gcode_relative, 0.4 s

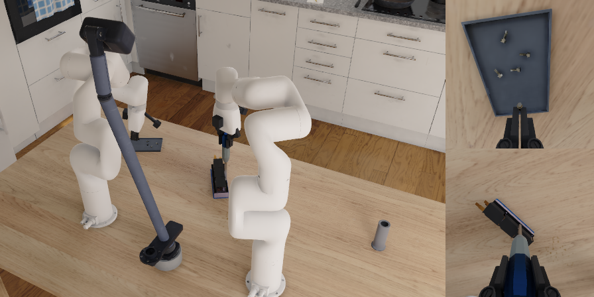R 415 -9 230, 0 1 -100, -26 -97 -1, 29. L 480 468 58, -6 16 -98, -94 -35 0, 2. Camera -847 -647 1240, 71 37 -60, 46 -89 0

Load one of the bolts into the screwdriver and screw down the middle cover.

T1 G91 G1 X0.1 Y0.7 Z-3.1 A0.0 B0.0 C0.0 S0.0
T2 G91 G1 X0.0 Y0.0 Z0.0 A0.0 B0.0 C0.0 S0.0
